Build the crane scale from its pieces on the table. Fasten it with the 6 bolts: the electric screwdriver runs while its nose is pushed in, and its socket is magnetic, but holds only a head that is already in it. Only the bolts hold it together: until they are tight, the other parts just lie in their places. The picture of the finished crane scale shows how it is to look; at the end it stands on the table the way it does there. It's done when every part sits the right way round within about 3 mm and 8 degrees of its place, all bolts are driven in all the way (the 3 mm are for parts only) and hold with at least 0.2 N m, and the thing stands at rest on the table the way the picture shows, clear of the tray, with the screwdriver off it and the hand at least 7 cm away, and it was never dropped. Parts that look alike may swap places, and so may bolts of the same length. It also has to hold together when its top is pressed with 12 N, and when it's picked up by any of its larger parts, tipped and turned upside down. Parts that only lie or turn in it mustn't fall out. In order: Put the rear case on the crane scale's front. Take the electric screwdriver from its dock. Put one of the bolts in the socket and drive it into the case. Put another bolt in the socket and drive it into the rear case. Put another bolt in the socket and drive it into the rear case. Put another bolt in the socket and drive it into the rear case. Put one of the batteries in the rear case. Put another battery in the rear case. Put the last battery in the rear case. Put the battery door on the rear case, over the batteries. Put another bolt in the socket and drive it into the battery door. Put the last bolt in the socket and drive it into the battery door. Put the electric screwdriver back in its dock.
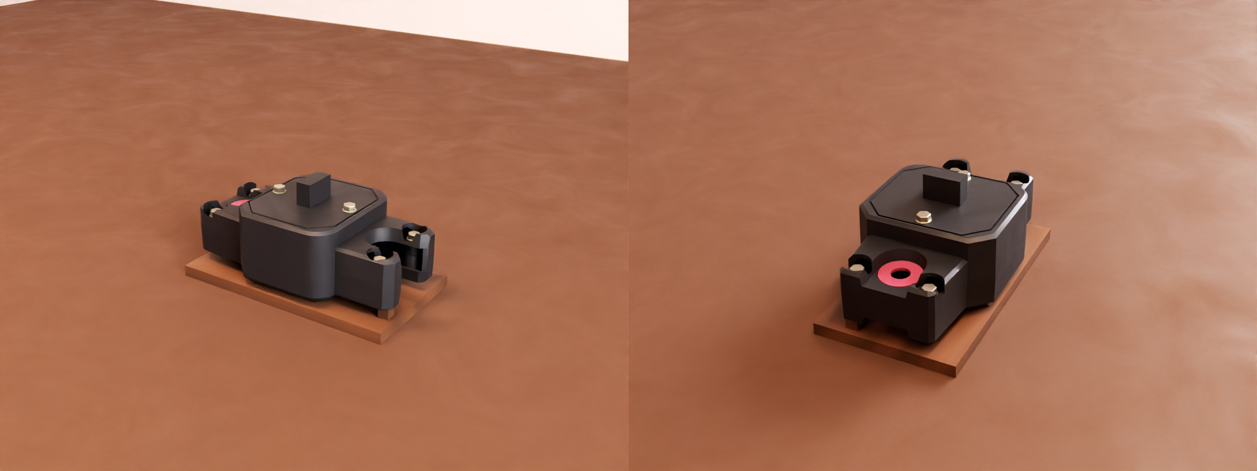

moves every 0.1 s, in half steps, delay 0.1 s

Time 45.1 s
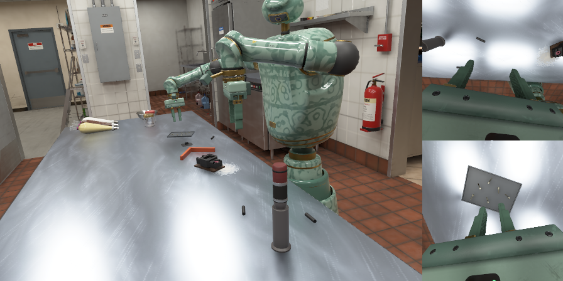C517 R442600698509598482409501459024e507526708 L516555471498600501482499598073e585513462

L531498397500468500500
L530500399499468502503
L530500399497468501500e512494499
L531500397498468499494
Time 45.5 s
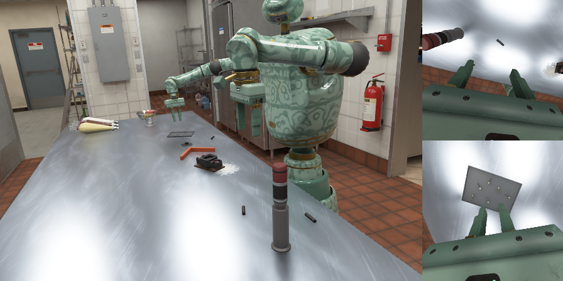C517 R442600698509598482409501459024e507526708 L522555450498600501460498592076e591514461

L531502397498468499500
L531508402497468501500
L528510409497470501500
L525514419497476501500
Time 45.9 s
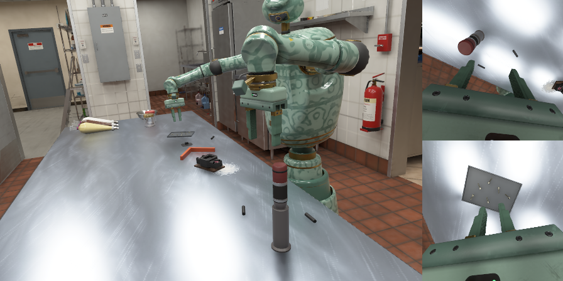C517 R442600698509598482409501459024e507526708 L528556429498600500440499580070e590513461

L518512437498482499500
L512508459498488499500
L504504479497492501500
L499502493
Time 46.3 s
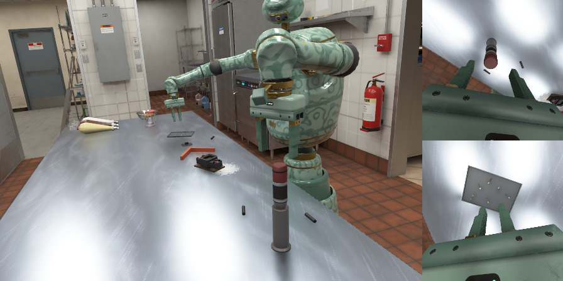C517 R442600698509598483409501459024e507526708 L532558415498600500429499570070e584513462

hold
L500498500
hold
hold
hold
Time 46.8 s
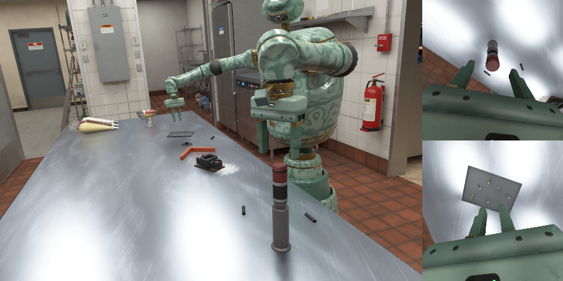C517 R442600698509598483409501459024e507526708 L532558414498600499428499569070e584514462

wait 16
L502504501
L503512504500500500496
L504526504
L504542506500500500493
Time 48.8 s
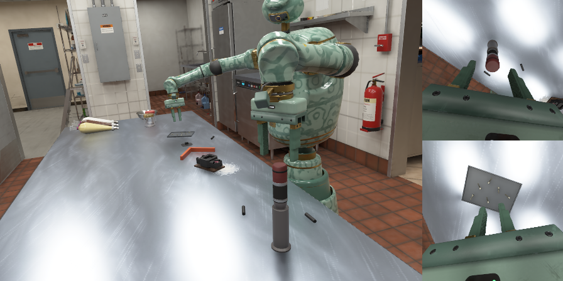C517 R442600698509598482409501459024e507526708 L532560414498600499428499569066e584514462

L503554504
L501562503500500500493
L502562501
L500560500500502500494
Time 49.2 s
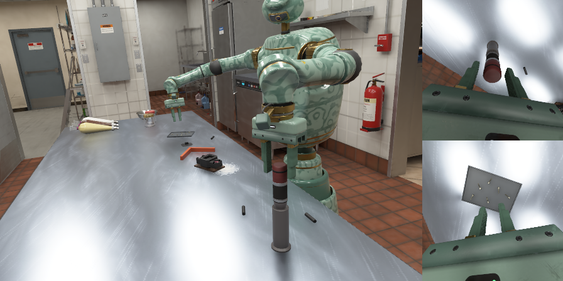C517 R442600698509598482409501459024e507526708 L533572415498600499428499569052e586518462

L501548498
L503538499e500506500
L502524501
L502512501
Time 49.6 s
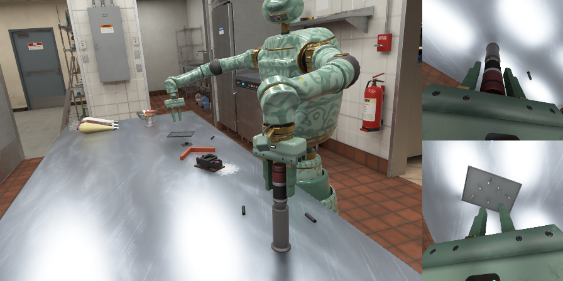C517 R442600698509598483409501459024e507526708 L533582415499600499428500570046e585521462

L502504501
L502502501500498500503
hold
L500500500500500500460
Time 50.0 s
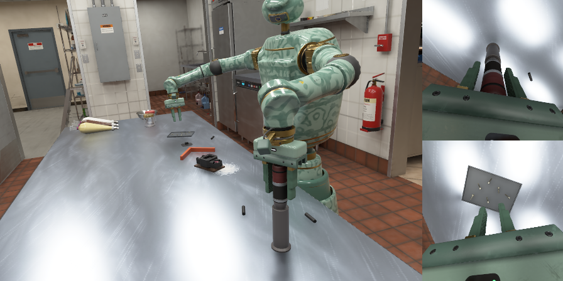C517 R442600698509598483409501459024e507526708 L533583415499600499428500569049e586522462

L500498500500500500460
L500498500500500500460
L503498499500500500490
L503498499500500500490
L503498499500500500490
hold
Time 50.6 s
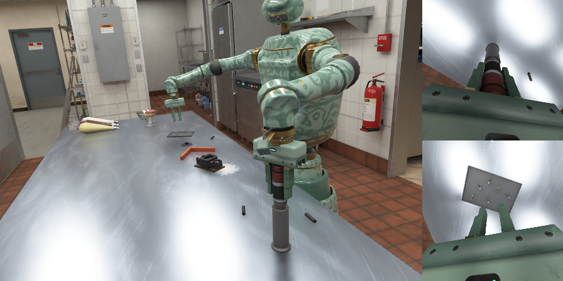C517 R442600698509598483409501459024e507526708 L533583415498600500428499569034e585522462

hold
hold
hold
hold
L503498499498500499500
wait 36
R501502498502502501497 L503496499
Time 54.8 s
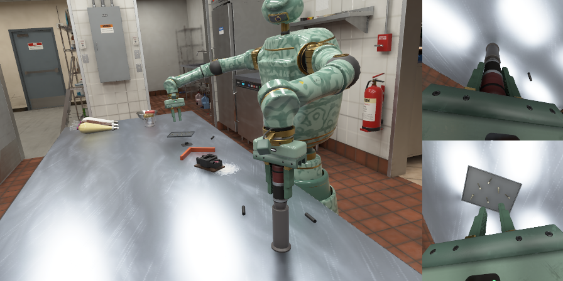C517 R442600698509598482409501459024e507526708 L533583415498600499428499569034e586522462

R497508492506506501500 L503492499
R494520486513512504496 L503480499
R493536479519516507500 L502464501
R491548478522518509497 L499442502
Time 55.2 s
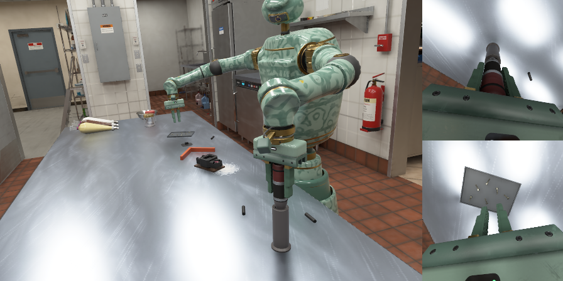C517 R441602697507599487407502464017e507527708 L533582415499600499428500569034e586521462

R493552479519516507500 L499422502
R495546484515512505500 L499408502
R500534491 L500402504
R501518498504502502500 L498406513
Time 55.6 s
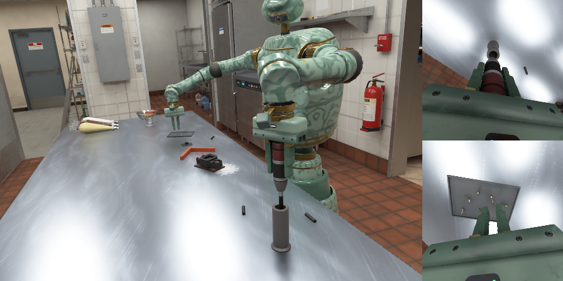C517 R439613692502600500403502475014e505530705 L533567415499600499428500569034e587517461

R500508500 L494418530500496500500
L488438552500492500500
L482464576502490501500
L479482592502488501500
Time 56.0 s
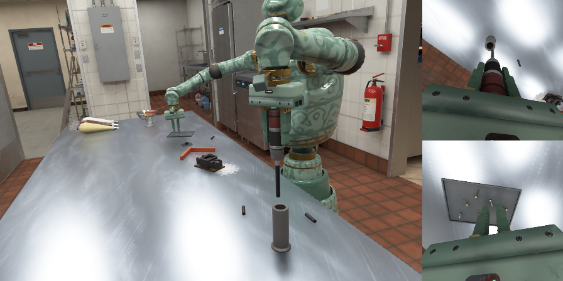C517 R439616692501600502403502476014e505532704 L532551421498600498426500567034e588512461

L476492602502486501500
L475496608503486499500e516492499
L477498609503486499500
R502500501 L477498609502484501500
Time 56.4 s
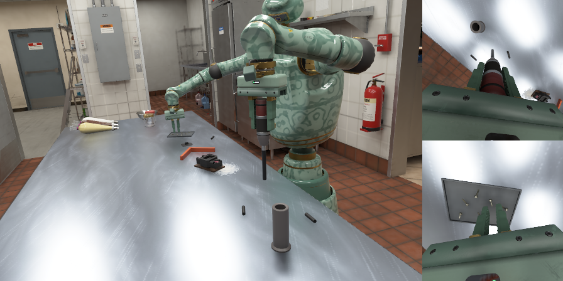C517 R439615692501600502403502476014e505531704 L527549441498600498420500560034e594511461

L477500609502484501500
L476500611503486499500
L476498611503486499500
L476498611503484499500
